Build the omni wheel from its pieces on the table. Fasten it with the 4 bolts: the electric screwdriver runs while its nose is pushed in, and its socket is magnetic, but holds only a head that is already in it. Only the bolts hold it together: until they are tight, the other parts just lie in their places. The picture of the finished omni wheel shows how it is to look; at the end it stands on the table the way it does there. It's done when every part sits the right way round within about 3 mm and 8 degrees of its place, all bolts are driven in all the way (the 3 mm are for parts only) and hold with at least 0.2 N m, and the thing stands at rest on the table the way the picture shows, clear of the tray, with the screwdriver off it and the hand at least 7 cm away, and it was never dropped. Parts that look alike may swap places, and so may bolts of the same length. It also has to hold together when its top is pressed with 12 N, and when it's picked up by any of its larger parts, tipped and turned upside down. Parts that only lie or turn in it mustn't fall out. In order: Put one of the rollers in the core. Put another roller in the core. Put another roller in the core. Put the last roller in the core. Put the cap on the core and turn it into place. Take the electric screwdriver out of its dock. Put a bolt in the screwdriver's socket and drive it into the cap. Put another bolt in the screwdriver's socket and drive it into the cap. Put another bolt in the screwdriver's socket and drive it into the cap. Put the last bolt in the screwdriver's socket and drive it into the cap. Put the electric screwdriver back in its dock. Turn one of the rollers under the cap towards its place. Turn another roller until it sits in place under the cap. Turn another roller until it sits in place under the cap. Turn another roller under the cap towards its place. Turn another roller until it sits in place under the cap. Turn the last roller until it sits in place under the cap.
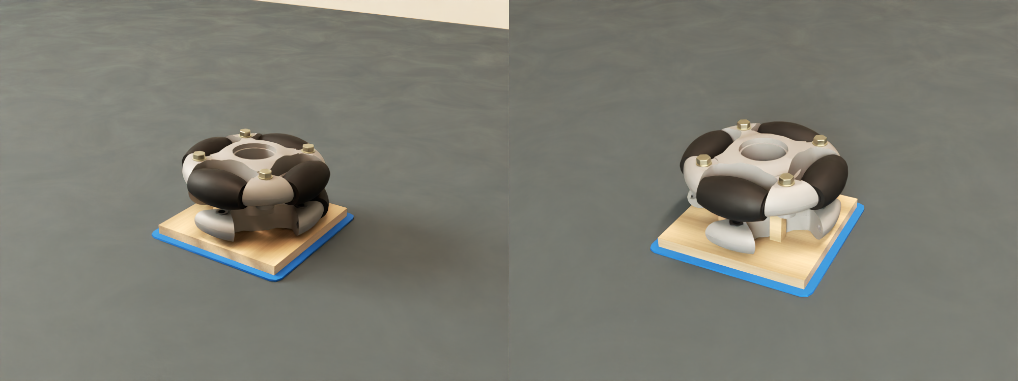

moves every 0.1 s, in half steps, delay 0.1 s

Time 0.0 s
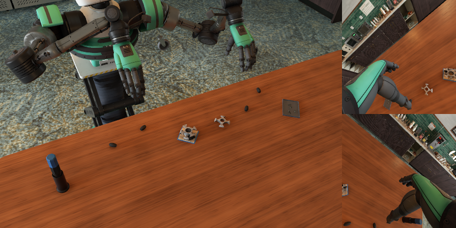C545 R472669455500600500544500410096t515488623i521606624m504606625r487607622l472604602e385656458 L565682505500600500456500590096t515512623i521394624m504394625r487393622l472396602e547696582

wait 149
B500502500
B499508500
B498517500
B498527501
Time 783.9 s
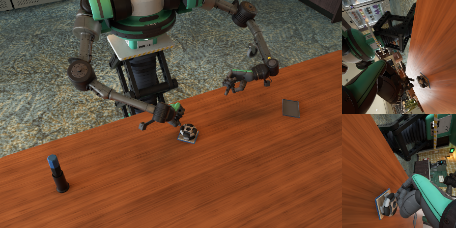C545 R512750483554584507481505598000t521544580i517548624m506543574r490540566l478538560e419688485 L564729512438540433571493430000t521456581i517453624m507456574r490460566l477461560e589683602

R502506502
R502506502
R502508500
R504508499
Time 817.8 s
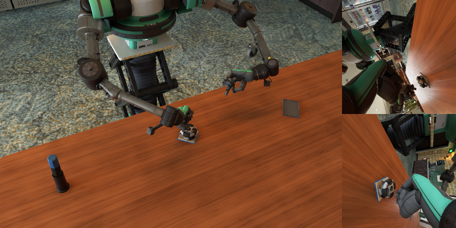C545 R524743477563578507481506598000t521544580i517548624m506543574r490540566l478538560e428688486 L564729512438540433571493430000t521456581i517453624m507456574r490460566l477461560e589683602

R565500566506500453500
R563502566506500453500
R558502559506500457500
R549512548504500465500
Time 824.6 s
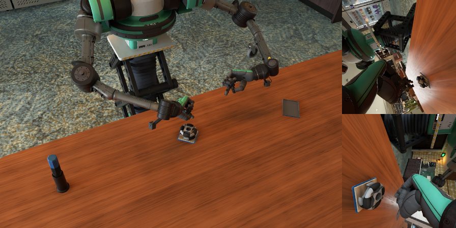C545 R521743487567574508482506598000t521544580i517548624m506543574r490540566l478538560e420690486 L564729512438540433571493430000t521456581i517453624m507456574r490460566l477461560e589683602

R450520472496500535500
R476530485498500518500
R492530497
R498516500
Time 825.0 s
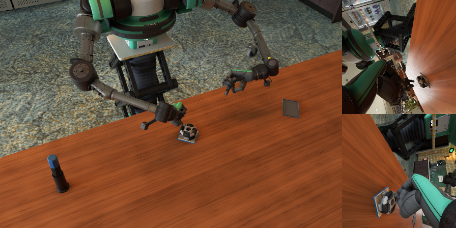C545 R514749483554584507481504598000t521544580i517548624m506543574r490540566l478538560e421688485 L564729512438540433571493430000t521456581i517453624m507456574r490460566l477461560e589683602

R500506500
R500506500
R500508500
R500510500
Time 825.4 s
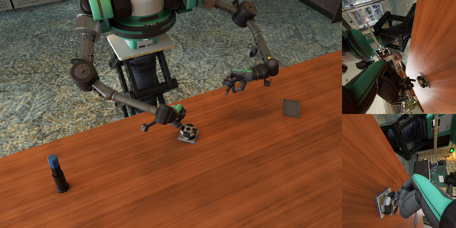C545 R514750483554584507481504598000t521544580i517548624m506543574r490540566l478538560e422689486 L564729512438540433571493430000t521456581i517453624m507456574r490460566l477461560e589683602

R500508502
hold
R500502500
hold
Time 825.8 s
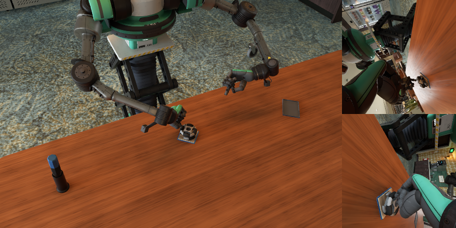C545 R514751483554584507481504598000t521544580i517547624m506543574r490540566l478538560e422689486 L564729512438540433571493430000t521456581i517453624m507456574r490460566l477461560e589683602

hold
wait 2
R502500498
R504500497
hold
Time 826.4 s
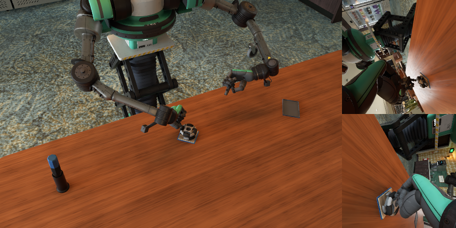C545 R514751482554584507481504598000t521544580i517548624m506543574r490540566l478538560e422689486 L564729512438540433571493430000t521456581i517453624m507456574r490460566l477461560e589683602

R504502499
hold
R500500500
R498496500
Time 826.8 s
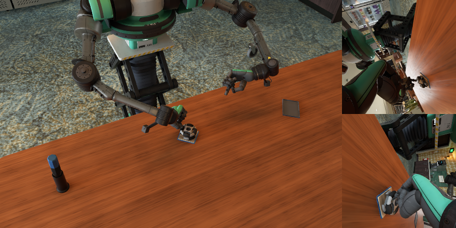C545 R515751482554584507481504598000t521544580i517547624m506543574r490540566l478538560e423689486 L564729512438540433571493430000t521456581i517453624m507456574r490460566l477461560e589683602

R498492500
R500490500i500501500
R502490500
R502490500
